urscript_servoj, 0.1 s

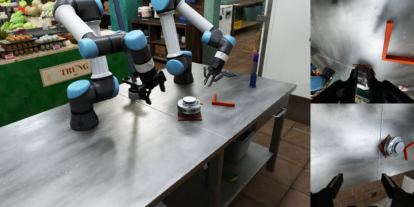R joints -9 -12 119 104 70 -9, 463 -264 231, -1 34 -94, 1 94 34, 85. L joints -20 -12 139 106 59 -96, 382 263 119, -10 -59 -80, 92 25 -30, 19. Camera 1184 -959 673, -65 62 -43, 70 71 -4
servoj([-0.1576, -0.2039, 2.0779, 1.8154, 1.2228, -0.1622]) # right
rq_move(1) # right
servoj([-0.3528, -0.2173, 2.4215, 1.8513, 1.0280, -1.6709]) # left
rq_move(197) # left

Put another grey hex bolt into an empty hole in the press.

servoj([-0.1564, -0.2037, 2.0774, 1.8158, 1.2247, -0.1608]) # right
servoj([-0.4804, -0.2237, 2.4011, 1.7211, 1.1298, -1.6398]) # left
